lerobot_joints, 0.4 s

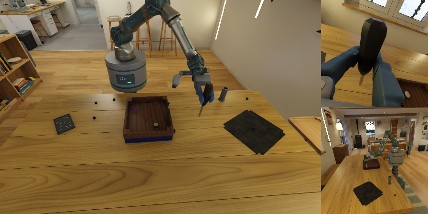R joints -48 51 87 -109 48 -42, 684 458 1016, 94 -1 -34, -1 -100 0, 31. Torso joints 208. Base. Camera 1226 201 1467, -74 7 -67, 7 100 2
{"j1.pos": -47.7, "j2.pos": 51.2, "j3.pos": 87.0, "j4.pos": -108.7, "j5.pos": 48.0, "j6.pos": -42.1, "grip.pos": 35, "t1.pos": 207.9, "forward.pos": 0.0, "left.pos": 0.0, "turn_left.pos": 0.0}

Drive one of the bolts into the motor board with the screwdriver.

{"j1.pos": -40.1, "j2.pos": 49.9, "j3.pos": 89.7, "j4.pos": -110.8, "j5.pos": 46.4, "j6.pos": -40.3, "grip.pos": 0, "t1.pos": 207.9, "forward.pos": 0.0, "left.pos": 0.0, "turn_left.pos": 0.0}
